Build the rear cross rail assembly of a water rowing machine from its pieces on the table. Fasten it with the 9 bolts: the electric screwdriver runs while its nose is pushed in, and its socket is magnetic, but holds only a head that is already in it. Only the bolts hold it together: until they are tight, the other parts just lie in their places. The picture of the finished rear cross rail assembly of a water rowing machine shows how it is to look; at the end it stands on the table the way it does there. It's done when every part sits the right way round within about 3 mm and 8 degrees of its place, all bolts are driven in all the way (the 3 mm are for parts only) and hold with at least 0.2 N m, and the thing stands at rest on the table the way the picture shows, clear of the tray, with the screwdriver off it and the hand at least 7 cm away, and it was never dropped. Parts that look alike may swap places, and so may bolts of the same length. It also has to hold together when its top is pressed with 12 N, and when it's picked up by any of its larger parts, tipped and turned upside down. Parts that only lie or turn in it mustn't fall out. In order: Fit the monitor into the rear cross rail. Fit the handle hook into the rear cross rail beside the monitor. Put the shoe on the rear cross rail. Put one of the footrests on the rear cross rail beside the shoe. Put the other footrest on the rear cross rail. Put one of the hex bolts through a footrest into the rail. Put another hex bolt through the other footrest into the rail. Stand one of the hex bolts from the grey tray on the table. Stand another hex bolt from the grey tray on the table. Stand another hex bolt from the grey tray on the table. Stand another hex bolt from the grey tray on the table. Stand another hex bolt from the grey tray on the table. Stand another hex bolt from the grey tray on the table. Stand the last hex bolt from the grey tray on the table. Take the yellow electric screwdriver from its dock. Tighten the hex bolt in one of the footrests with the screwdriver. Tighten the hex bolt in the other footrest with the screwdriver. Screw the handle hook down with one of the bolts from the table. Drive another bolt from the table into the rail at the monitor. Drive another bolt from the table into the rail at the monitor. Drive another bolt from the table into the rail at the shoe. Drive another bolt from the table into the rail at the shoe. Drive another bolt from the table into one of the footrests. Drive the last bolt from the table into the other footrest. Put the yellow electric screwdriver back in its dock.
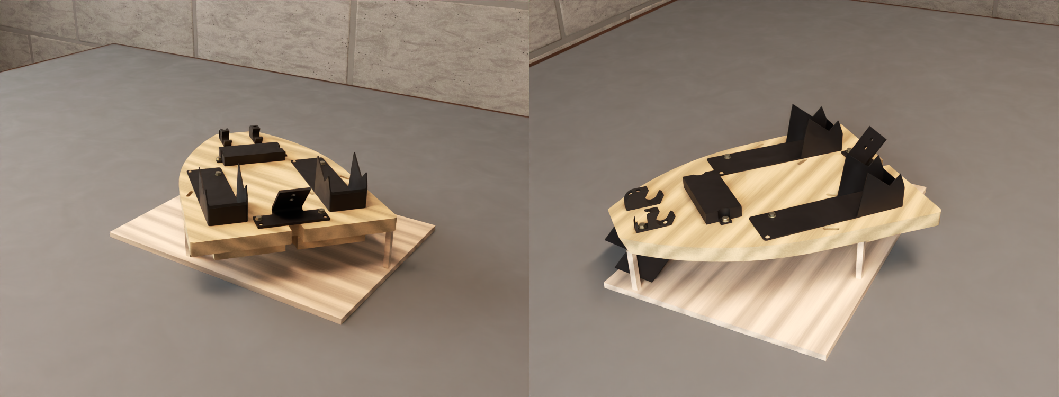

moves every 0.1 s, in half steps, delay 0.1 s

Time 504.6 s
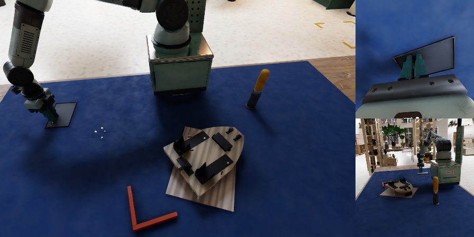C550 R369658383505600499508500600011e408539418

R500500500
hold
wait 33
R500492500
R503476498501502502500
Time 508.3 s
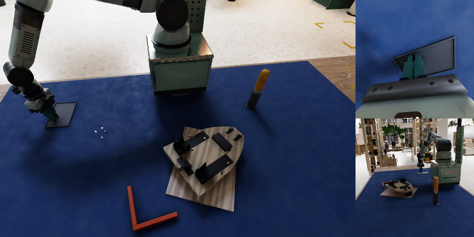C550 R369657383505600499508500600006e408538418

R515460490504506505500
R538456477509512511500
R559462469516516518500
R574472465524520524500
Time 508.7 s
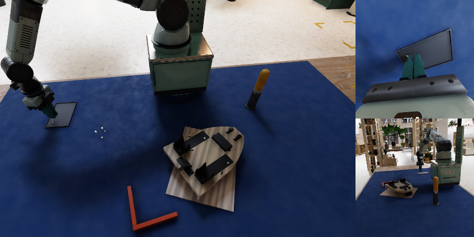C550 R374650380499600504514497599006e415526409

R579482468528522529500
R580488472528522532500e605470356
R584492474530520538500e619490358
R584494480531520542500e630510362
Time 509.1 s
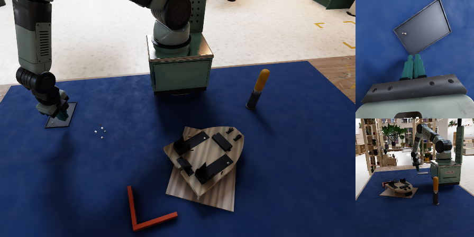C550 R391646373480595524532483593006e438519379

R584494484532520546500
R587494488532522554500
R587494490530522558500
R589496496527522560500
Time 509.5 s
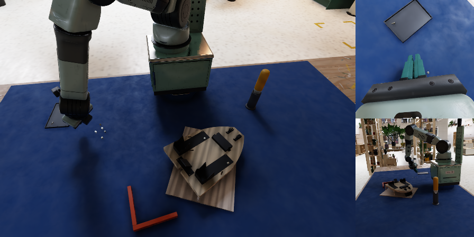C550 R410645370454575548552479583006e471528353

R586502503525524557500
R586516509521526555500
R571530510517524545500
R545542508511516527500
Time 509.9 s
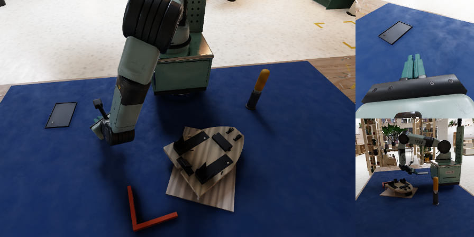C550 R429648371440540569573495568006e494549344

R518538504503506510500
R504522502
R500508500500500500500
hold
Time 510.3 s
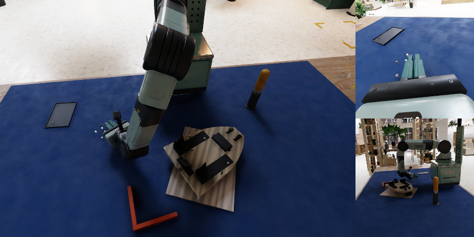C550 R431653371439536571575497566006e495556343

R500500500
hold
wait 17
R500504500500502500500
R500508500
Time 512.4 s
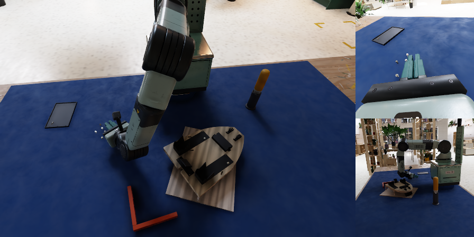C550 R431653371440536571576497565006e495556343

R500508500
R502508499
hold
hold
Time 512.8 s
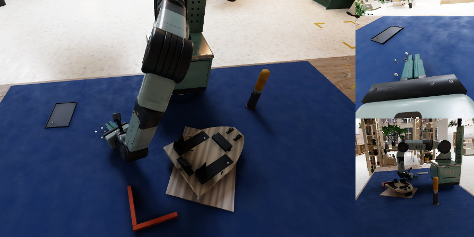C550 R431654371440536572576497565006e495558343

R500500500500500500500
hold
hold
R500500500500500500515
R500500500500500500508
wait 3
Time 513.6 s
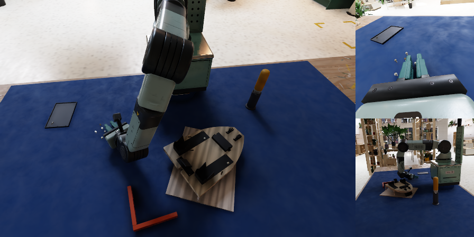C550 R431654371440536572576497565014e495558343

hold
hold
hold
hold
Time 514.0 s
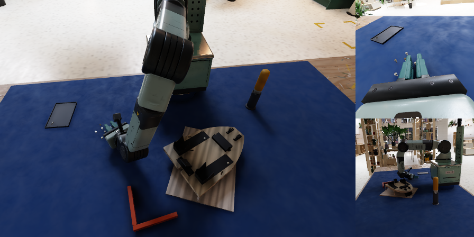C550 R431654371440536572576497565014e495558343

hold
hold
hold
hold
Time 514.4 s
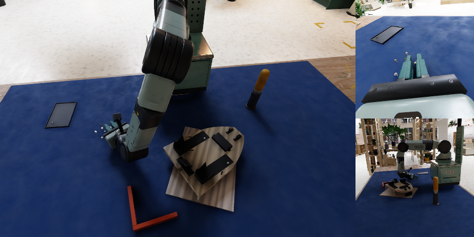C550 R431654371440536572576497565014e495558343

hold
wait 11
R499498498
R494482499498504497500
R487468500492510493500
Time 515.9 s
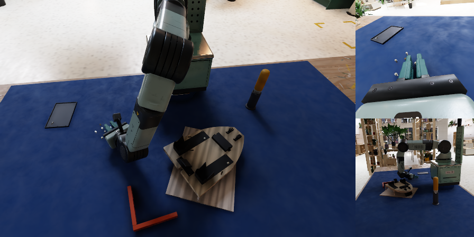C550 R430652371442538572577497563014e494556343

R466474499480524485500
R442486497467542478500
R428494499457550475500
R423500499453552479504
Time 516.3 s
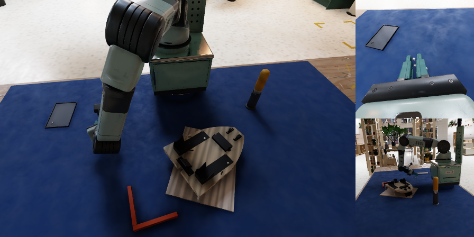C550 R418649371472563572592497538014e471542348

R419502500449552484500
R420502502447552488500
R414500507447552494500
R410502512449552500500
